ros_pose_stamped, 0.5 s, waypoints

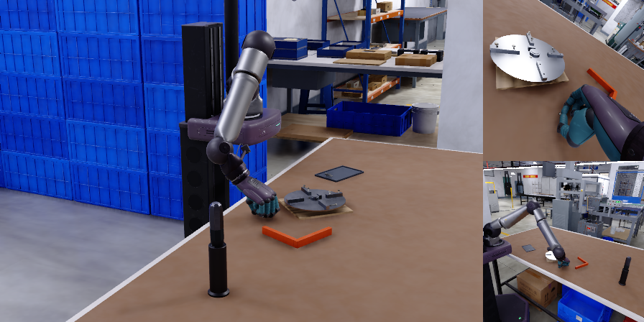R 340 -430 -4, 0 17 -98, 100 0 0, 0, tips 17 39 106, 19 52 108, 7 44 71, -10 40 63, -22 40 57. Base. Camera 1054 -1987 682, -43 86 -29, 89 45 -1
pose: {position: {x: 0.3402, y: -0.4298, z: -0.0037}, orientation: {x: -0.706, y: -0.703, z: -0.062, w: 0.062}}
gripper: {position: 0.0000}
thumb: {thumb_x: 0.0172, thumb_y: 0.0393, thumb_z: 0.1062}
index: {index_x: 0.0190, index_y: 0.0522, index_z: 0.1082}
middle: {middle_x: 0.0065, middle_y: 0.0438, middle_z: 0.0709}
ring: {ring_x: -0.0096, ring_y: 0.0402, ring_z: 0.0629}
little: {little_x: -0.0217, little_y: 0.0400, little_z: 0.0569}
base: {forward: 0.0000, left: 0.0000, turn_left: 0.000}

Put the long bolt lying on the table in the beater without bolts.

pose: {position: {x: 0.3402, y: -0.4296, z: -0.0041}, orientation: {x: -0.706, y: -0.703, z: -0.061, w: 0.062}}
thumb: {thumb_x: 0.0172, thumb_y: 0.0353, thumb_z: 0.1063}
index: {index_x: 0.0190, index_y: 0.0548, index_z: 0.1081}
middle: {middle_x: 0.0064, middle_y: 0.0437, middle_z: 0.0715}
ring: {ring_x: -0.0096, ring_y: 0.0402, ring_z: 0.0628}
little: {little_x: -0.0215, little_y: 0.0401, little_z: 0.0569}
base: {forward: 0.0001, left: -0.0001, turn_left: 0.000}
